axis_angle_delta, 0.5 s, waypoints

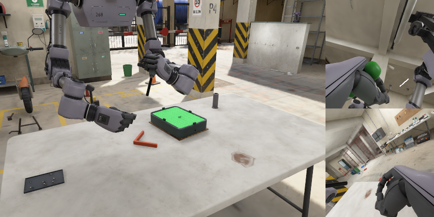R 532 -146 291, -17 93 -33, 98 15 -9, 0, tips 16 41 108, 21 50 109, 5 45 63, -12 43 56, -28 41 51. L 391 -25 469, -71 -69 11, -45 33 -83, 5, tips 15 -20 127, 19 -35 117, 5 -44 78, -11 -40 76, -27 -37 73. Base. Camera 1262 -525 641, -76 54 -37, 58 82 -1

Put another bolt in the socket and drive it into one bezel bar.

right position: 3.0 3.9 3.1; rotation: 0.51 -0.44 0.74 14.9; thumb: 0.1 0.3 -0.2; index: 0.0 -0.4 -0.3; middle: 0.0 0.0 0.0; ring: 0.0 0.0 0.0; little: 0.0 0.0 0.0
left position: 0.3 -0.5 0.1; rotation: 0.12 -0.94 0.31 1.4; gripper: 0.0; thumb: 0.1 -0.5 0.0; index: 0.0 0.0 -0.1; middle: 0.0 0.1 -0.3; ring: 0.0 -0.1 -1.0; little: 0.0 -0.1 -1.4
base: 0.0 0.0 0.0
